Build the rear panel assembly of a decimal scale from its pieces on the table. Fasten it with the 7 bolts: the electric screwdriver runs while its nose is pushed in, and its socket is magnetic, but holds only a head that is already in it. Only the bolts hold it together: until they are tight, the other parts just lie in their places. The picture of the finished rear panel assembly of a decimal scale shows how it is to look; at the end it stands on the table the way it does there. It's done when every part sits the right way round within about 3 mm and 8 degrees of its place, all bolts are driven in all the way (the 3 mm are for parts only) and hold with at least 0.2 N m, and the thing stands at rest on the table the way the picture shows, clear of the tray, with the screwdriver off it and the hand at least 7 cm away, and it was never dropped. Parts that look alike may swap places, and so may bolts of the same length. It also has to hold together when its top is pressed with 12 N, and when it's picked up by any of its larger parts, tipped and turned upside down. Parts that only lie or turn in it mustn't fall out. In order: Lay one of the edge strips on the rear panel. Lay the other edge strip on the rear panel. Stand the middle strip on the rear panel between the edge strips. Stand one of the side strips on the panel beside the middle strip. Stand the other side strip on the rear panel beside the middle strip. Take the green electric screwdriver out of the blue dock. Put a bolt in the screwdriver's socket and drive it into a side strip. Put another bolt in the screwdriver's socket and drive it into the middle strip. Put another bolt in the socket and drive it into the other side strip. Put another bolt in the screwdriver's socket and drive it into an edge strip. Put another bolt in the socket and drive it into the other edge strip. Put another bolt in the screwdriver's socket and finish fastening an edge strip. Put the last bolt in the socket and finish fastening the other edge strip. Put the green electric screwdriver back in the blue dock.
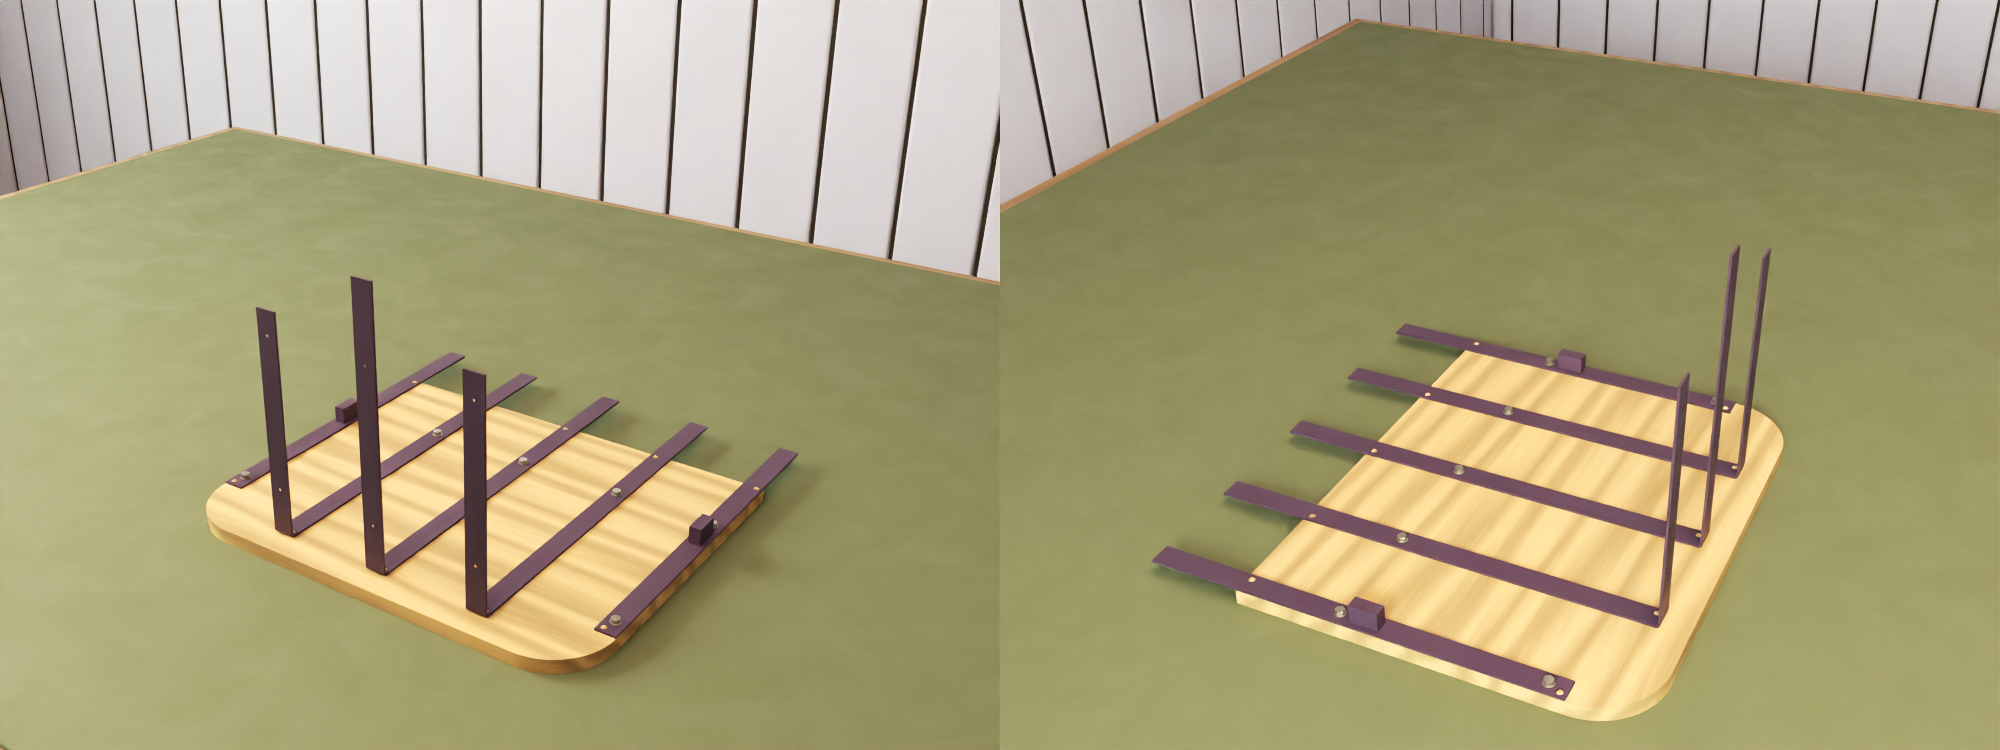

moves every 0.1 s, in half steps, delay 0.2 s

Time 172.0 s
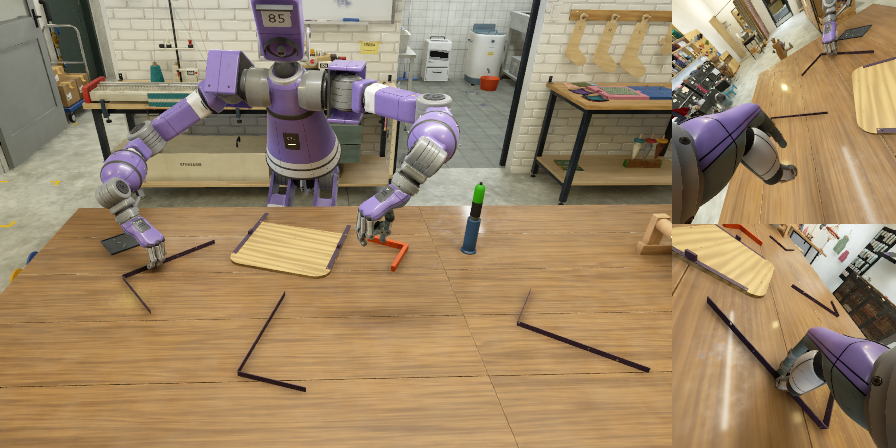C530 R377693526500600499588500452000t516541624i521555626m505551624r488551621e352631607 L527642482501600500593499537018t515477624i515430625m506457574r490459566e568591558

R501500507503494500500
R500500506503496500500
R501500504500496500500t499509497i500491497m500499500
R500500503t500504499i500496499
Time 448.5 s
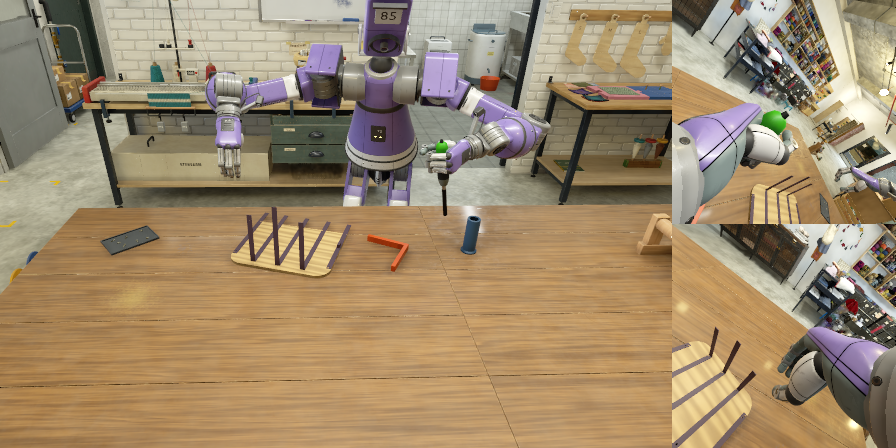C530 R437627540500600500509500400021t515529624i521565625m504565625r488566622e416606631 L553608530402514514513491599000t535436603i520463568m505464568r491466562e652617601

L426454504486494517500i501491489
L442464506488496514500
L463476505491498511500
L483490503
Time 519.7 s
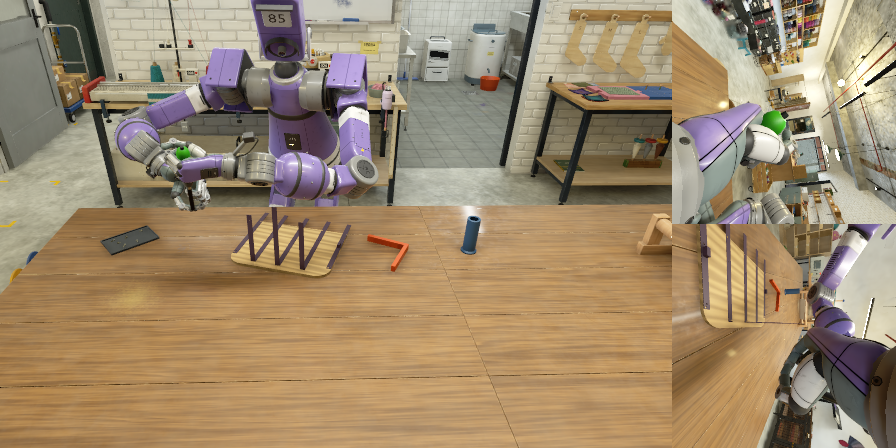C530 R413646515521564426596499527000t518539606i520551607m506545563r490543556e347618607 L406597506418465545554476580000t535436603i520462567m505463567r490466561e518632544

R503500500496528513500
R503500500497524511500
R501500501497518508500 Lm500493493
R500500500497510506500
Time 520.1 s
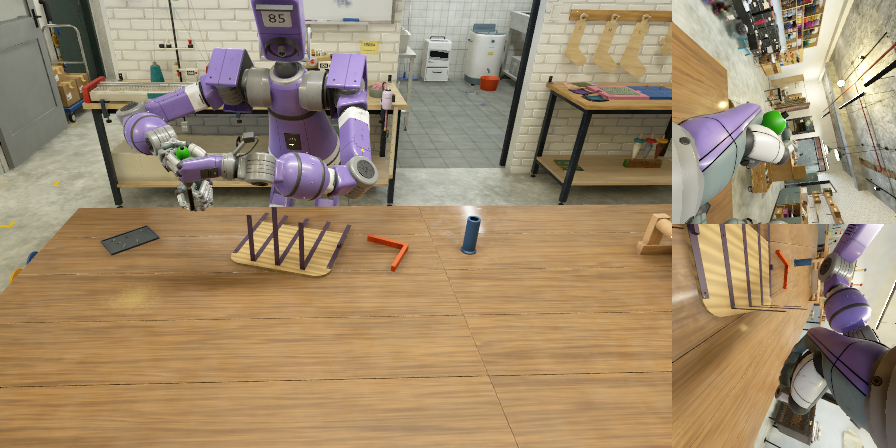C530 R413646515498562421599509505000t518539606i520551607m506545563r490543556e346616608 L406597506418465545554476580000t535436603i520462567m506463567r490466561e518632544

R499500499499504501500
hold
hold
Lm499493492
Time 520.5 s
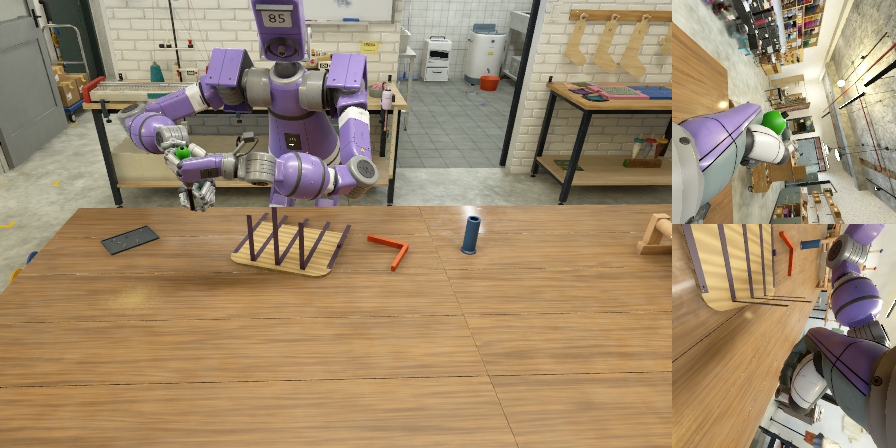C530 R413646515489560421599513496000t518539606i520550607m506545563r490543556e346617608 L406597506418465545554476580000t535436603i520462568m506463567r490466561e518632544

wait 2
R500500500500502503500
R501500501500508506500
R501500501498516507500i502491494
R503500500496524510500t501511493
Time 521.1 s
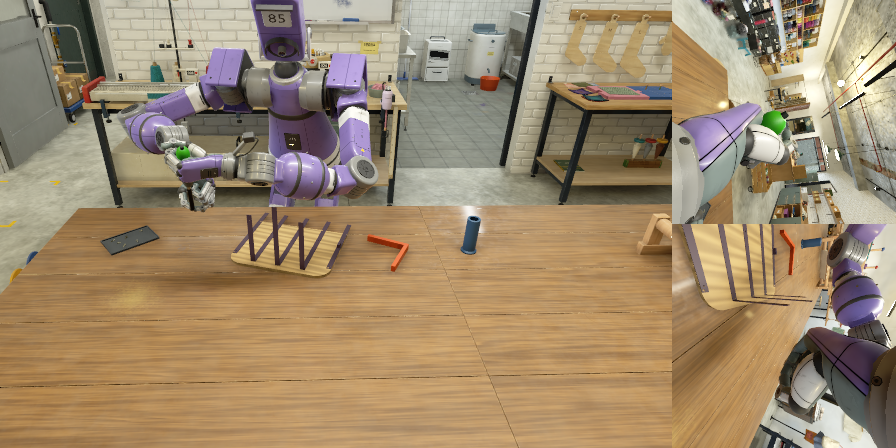C530 R412646515487560421599515495000t518539606i520550607m506545563r490543556e346617608 L406597506418465545554476580000t535436603i520462567m505463567r490466561e518632544

R503500500494528514500
R501500499494530514500 Lm500493493
R501500499494530514500
R501500499494530514500t501510494
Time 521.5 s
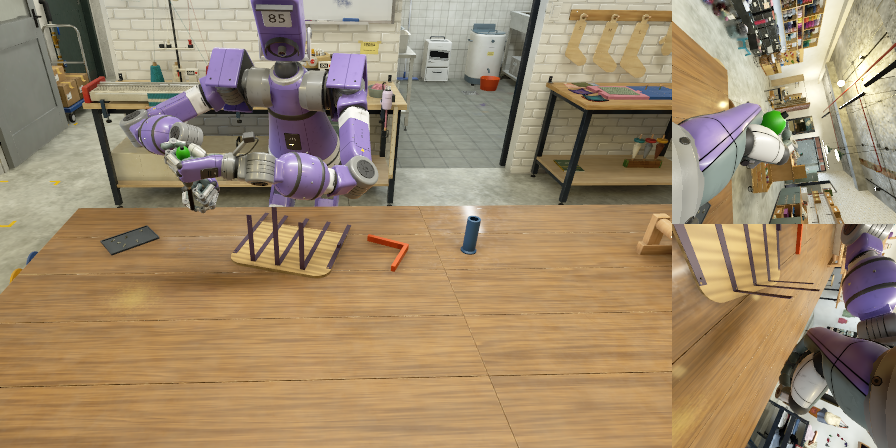C530 R412646515469556423595522478000t518539606i519551607m506545563r490543556e349622605 L406597506418465545554476580000t535436603i520462567m505463567r490466561e518632544

R501500499494530514500t500506496i501494497 Lm501493492
R501500499496526513500t500503498i501497499m500499502r500499502 Li501491490
R501498499497518508500i501496498m500499503r500499503
R503498500499510504500m500499504r500499503
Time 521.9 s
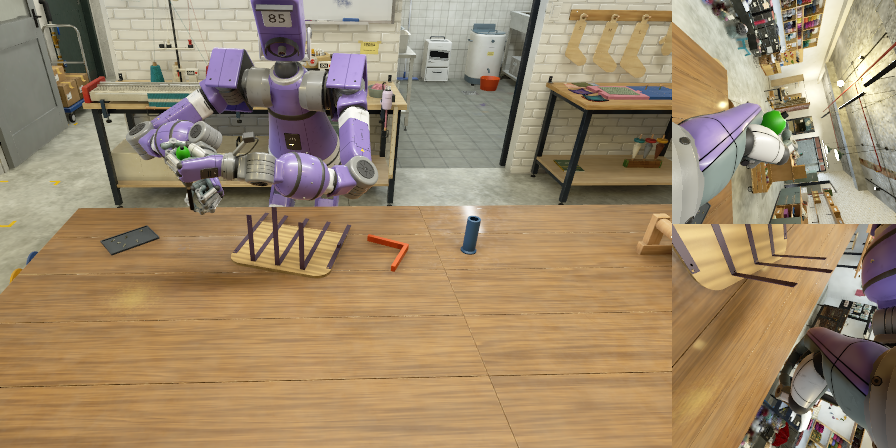C530 R411646515448549430585530457000t518540606i519550607m506545563r490543556e355629598 L406596506418465545554476581000t535436603i520462567m506463567r490466561e518632544

Rr500499502
R500500500i500497498m500500502r500499502
Rm500500502 Lm500493492
Rt500503498
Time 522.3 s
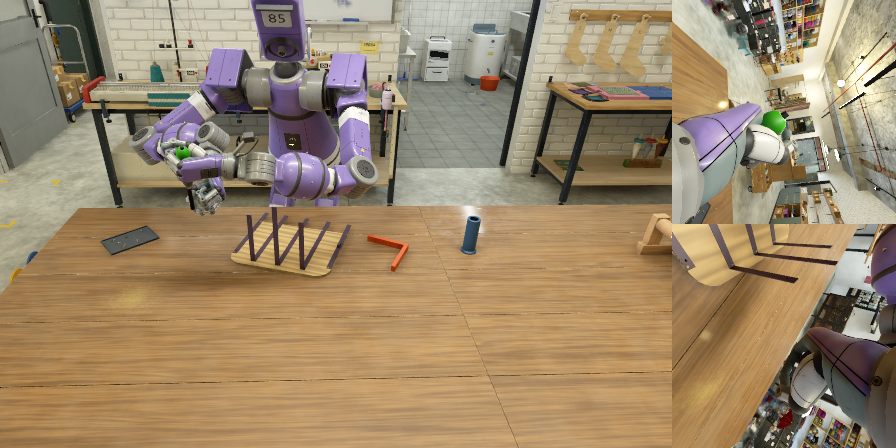C530 R412645516442546433581531451000t518540606i520550608m506544567r490542559e359632594 L406596506418465545554476580000t535436603i520462568m506463567r490466561e518632544

Rr500500501
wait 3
Rr500500499 Lm499493492
Rm500500499
Rr500500498
R499500501m500501498r500501498
R499504501m500501498
R500506503t500502499 Lm500493492
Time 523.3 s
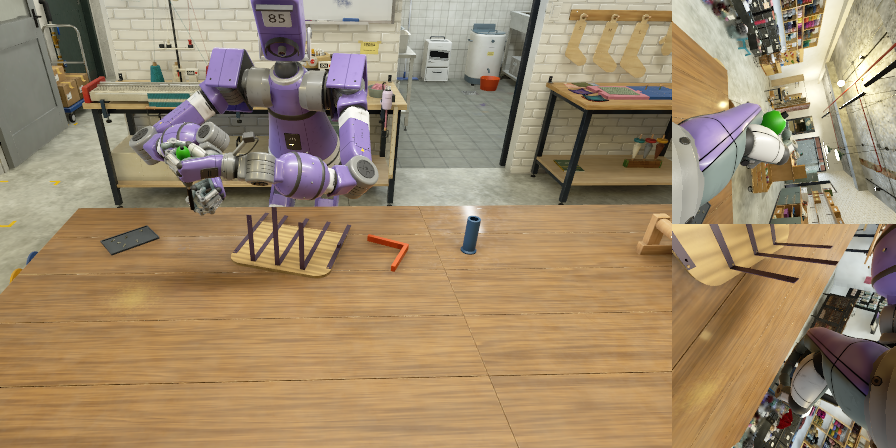C530 R412646516442546433581532451000t518540606i519551608m506544568r490541560e359632594 L406596506418465545554476580000t535436603i520462568m505463567r490466561e518632544

R500508503
R498512507
R496518510t500502499
Re493496510
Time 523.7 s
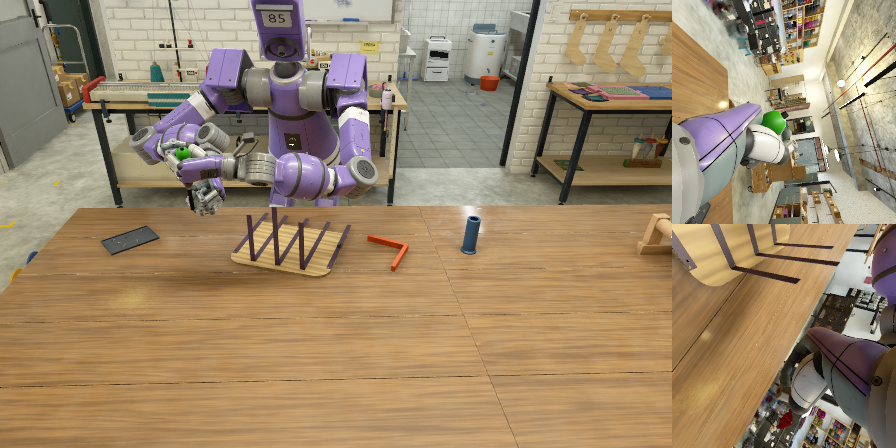C530 R411646516442546433581531451000t518540606i519551608m506545566r490542559e359632595 L406597506418465545554476580000t535436603i520462568m505463567r490466561e518633544

R500506503m500500501
R500502500i501497498
R500500500r500500501 Lm501493492
hold
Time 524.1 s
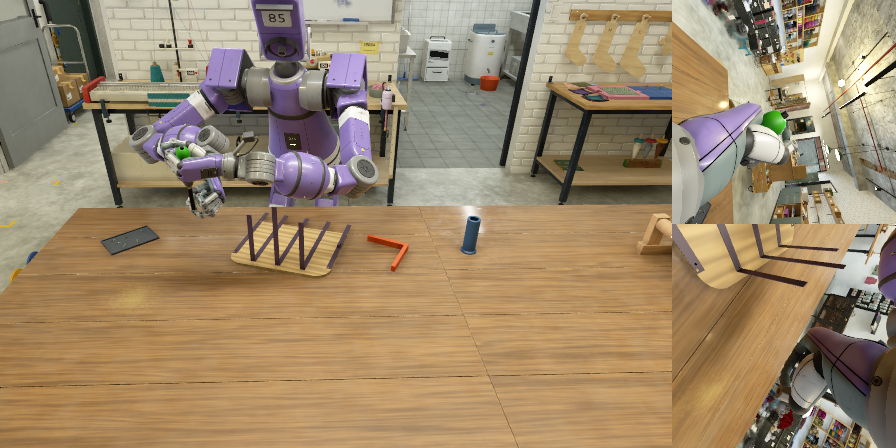C530 R411649517442546433581532451000t518540606i519551608m506545566r490542559e358632597 L406596506418465545554476580000t535436603i520462568m505463567r490466561e518632544

hold
Rm500499500
hold
hold
Rr500499500 Lm500493492
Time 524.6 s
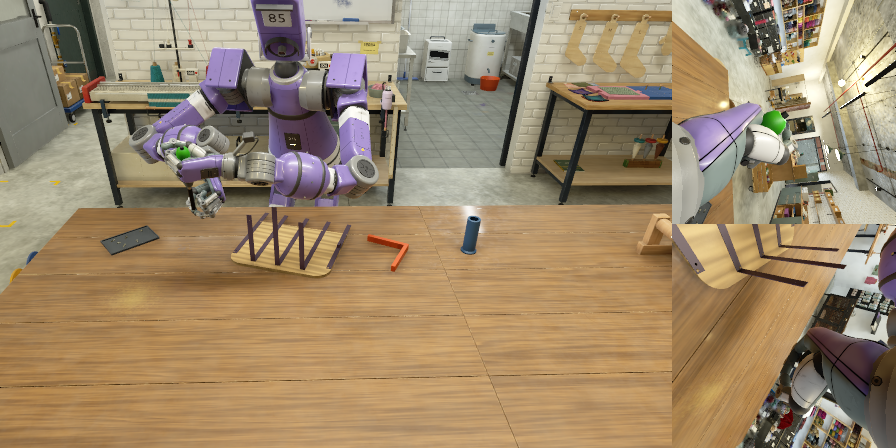C530 R411649517442546433581532451000t518540606i520550608m507544567r490542559e358632597 L406597506418466545554475580000t535436603i520462568m506463567r490466561e518632544

hold
hold
hold
hold
hold
Lm499493492
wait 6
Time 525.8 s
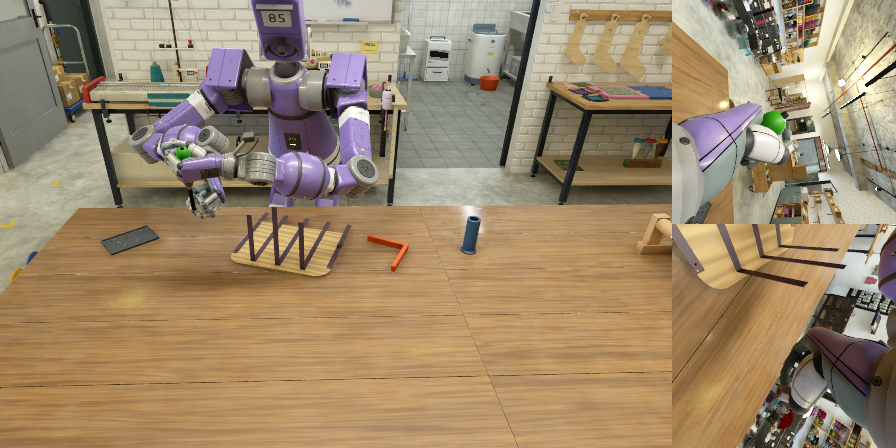C530 R411649517442546433581531451000t518540606i520550608m507544567r490541560e358632597 L406597506418466545554476580000t535436603i520462568m505463567r490466561e518632544

Lm500493492
hold
hold
Lm501493492
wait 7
Lm500493493
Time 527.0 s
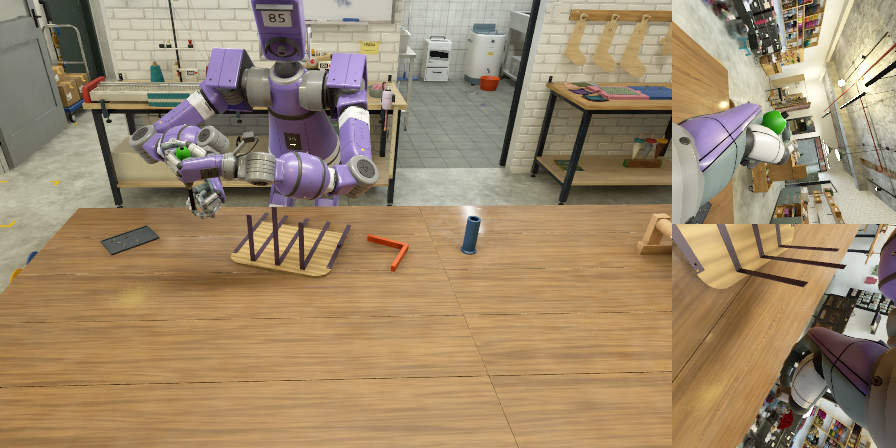C530 R411649517442546433581531451000t518540606i520550608m507544567r490541560e358632597 L406597506418466545554476580000t535436603i520462568m506463567r490466561e518632544

hold
Lr500491492
hold
Lm499493492
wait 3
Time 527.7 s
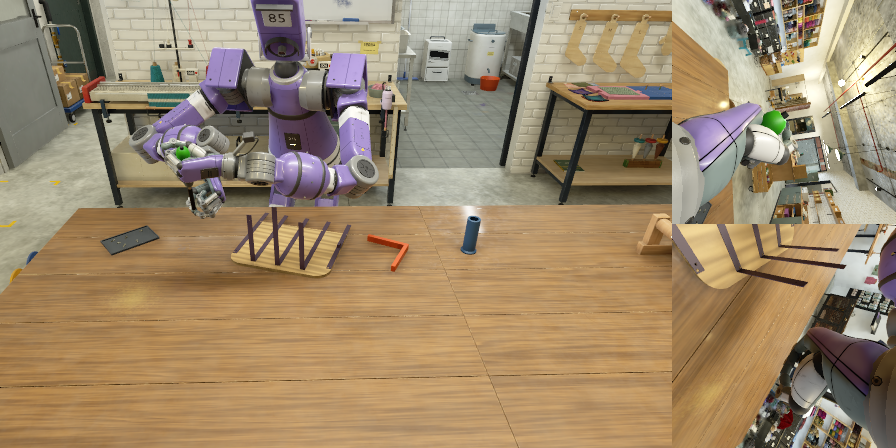C530 R411649517442546433581531451000t518540606i520550608m507544567r490541560e358632597 L406597506418466545554476580000t535436603i520462568m506463567r491466561e518632544

hold
R505506511501500499500t500503498i500497498r500501499 L507486499499502499500
R512518527503498497500t500504498m500501499 L517468497496504499500
R505540526506496489500i500496497m500501498r500501498 L537460509489508497500m500493492r499491492
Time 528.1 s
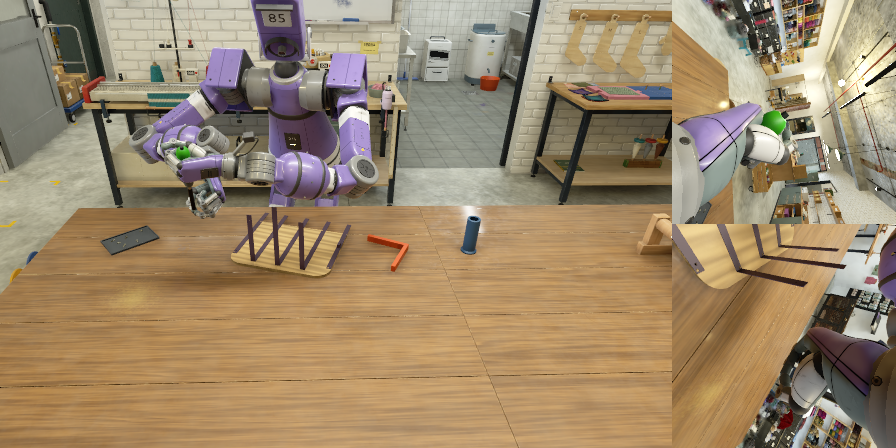C530 R411649517442547433582531451000t518540606i520550608m507544567r490541559e358632597 L406597506418466545554475580000t535436603i520462568m505463567r491466561e518632544

R490566510512494480500i501497498m500501498 L557468533482514493500
R476580495517494475500m500500498 L568480556476520490500
R468582487519492473500r500500499 L568492568473522490500e561496511
R470570498519490476500 L560504576478524491500
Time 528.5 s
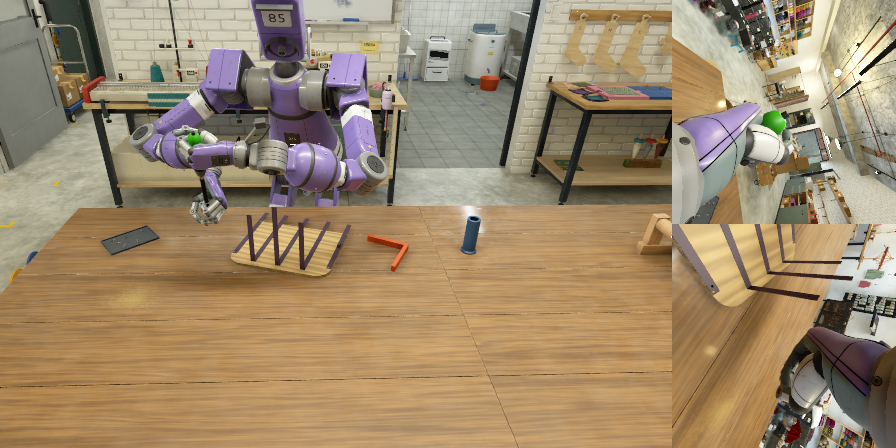C530 R411660521450557435586526456000t518540606i520550607m507545565r490543557e356633603 L416590511420473554560481578000t535436603i520462568m505463567r491466561e524629543

R474556519522488482500 L551510584482524490500
R485538548526486489500 L538518591486526488500m501493493e545500518
R496520573528484495500 L527524594490524487500
R508506586528486498500 L518536594495522489500
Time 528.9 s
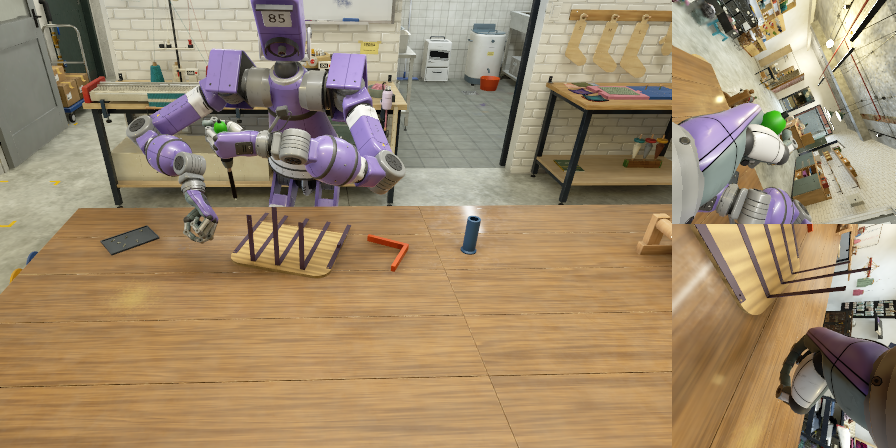C530 R406675523464573442592518466000t518540606i520550607m507544564r490542557e351629610 L428591528429488569570487570000t535436603i520462568m505463567r491466561e536629546

R520500587531488498500 L514544595496520493500i502492489
R534498573531492495500 L515550591496516496500
R549498559530496491500 L523556587493514498500
R560500542529500486500 L527560582491510503500r499490493e537532544
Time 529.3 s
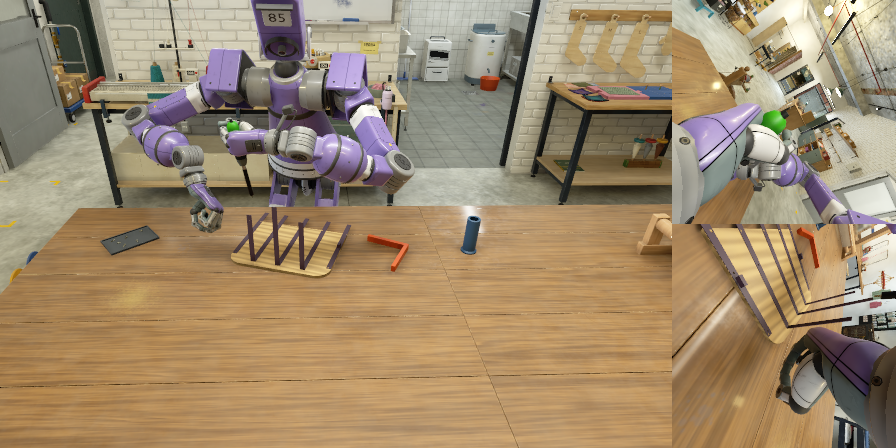C530 R409676541471584455595522479000t518540606i520550607m507544564r490542557e346621615 L432599548439495579579485560000t535436603i520462567m506463567r491466561e544631550

R567500529529502484500e519526462 L528562575491508506500i501491489
R572502520529506481500 L530566571490508507500m499493492
R576504513527508479500 L531568570489506508500
R575512511527508479500 L530572566489504508500
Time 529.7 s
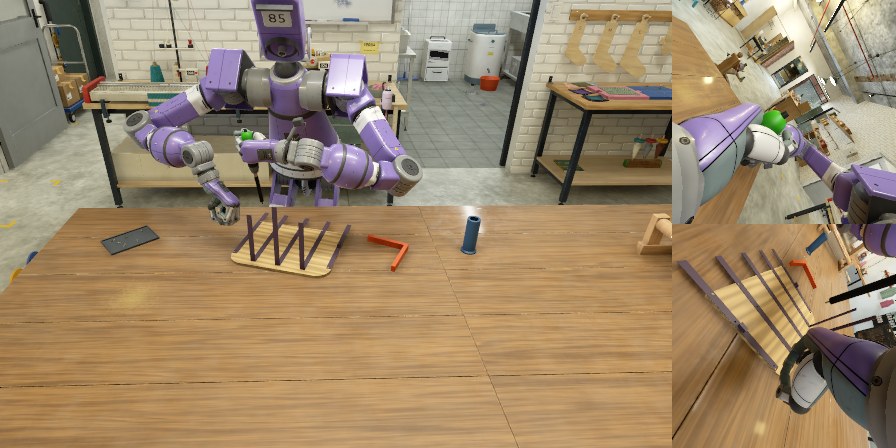C530 R422677550481594473597515483000t518540606i520550607m507544564r490542557e349625610 L438613566444498583583490555000t535436603i520462567m506463567r491466561e551638560

R571520510524508479500 L530578563490504507500
R561530508520508483500 L526578553493504507500
R547540505516506488500 L518578541493504507500
R531544503510504490500 L512572530i501491490r498491492
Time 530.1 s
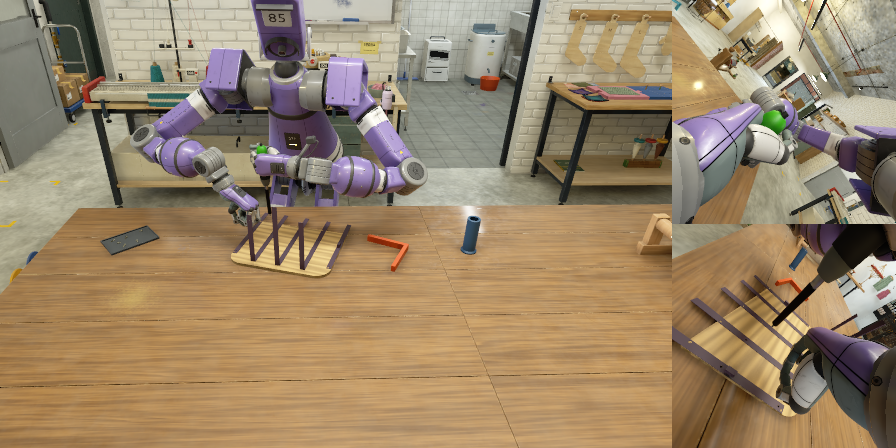C530 R438680553494600492598504479000t518540606i520550607m507544564r490542557e356633602 L445629579447500585585499553000t535436603i520462567m505463567r491466561e558646576

R517542503506502494500 L507556516496502501500
R507528502 L503534506e500504508
hold
L501502499m501493493
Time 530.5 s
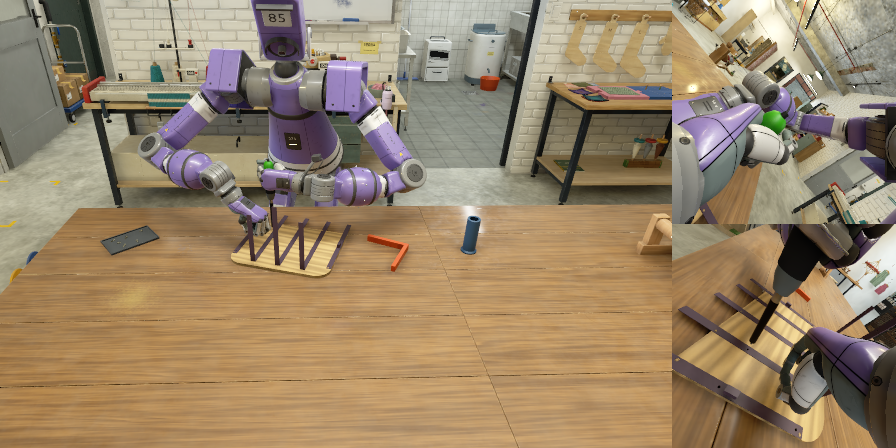C530 R444689554499600500597500476000t518540606i520550607m507544564r490542557e361639601 L447643585448500585585504552000t535436603i520462567m505463567r490466561e560651588

hold
Lr500490493
hold
hold
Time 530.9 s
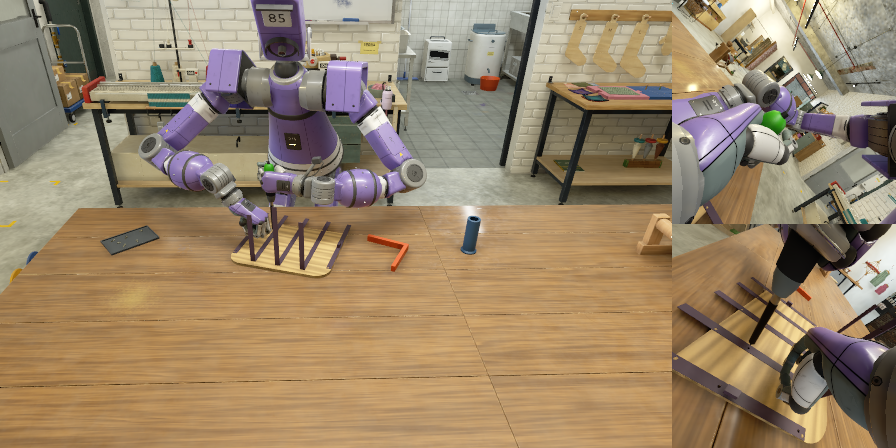C530 R444690554500600500597500476000t518540606i520550607m507544564r490542557e362640601 L448644585448501586586504552000t535436603i520462567m506463567r490466561e560651588

hold
hold
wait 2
Lm499493492
Lr499491492
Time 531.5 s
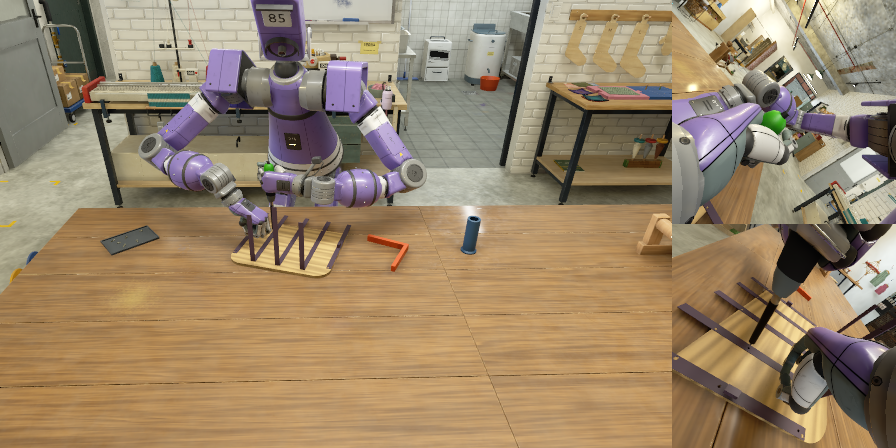C530 R444690554500600500597500476000t518540606i520550607m507544564r490542557e362640601 L447644585448501586586504552000t535436603i520462568m506463567r491466561e560651588

Li500491489
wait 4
Li501491490m501493493
hold
hold
Li502492489
hold
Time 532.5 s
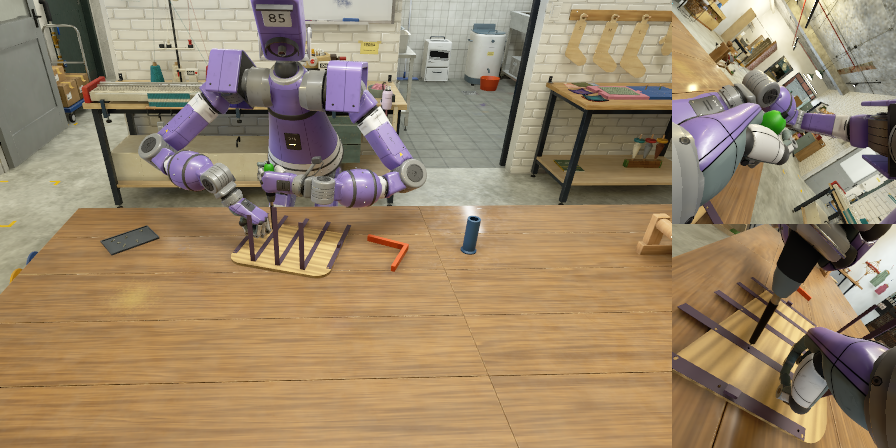C530 R444690554499600500597500476000t518540606i520550607m507544564r490542557e362640601 L447644585448501586586504552000t535436603i520462567m506463567r490466561e560651588

hold
hold
hold
hold
hold
Li501491490m499493493
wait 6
Lm500493492
hold
hold
Lm501493493
L497502500
L497504500
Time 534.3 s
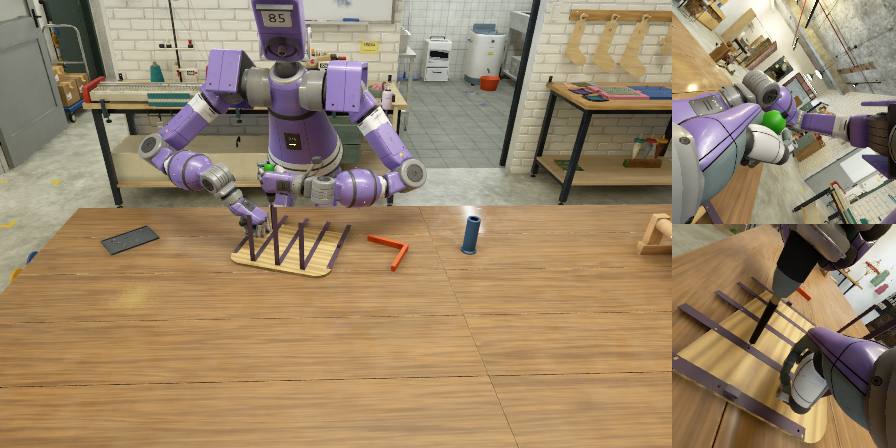C530 R444690554500600500597500476000t518540606i520550607m507544564r490542557e362640601 L447644585448501586586504552000t535436603i520462567m505463567r491466561e560651588

L497506500
L499506501
L499506501
L500502500
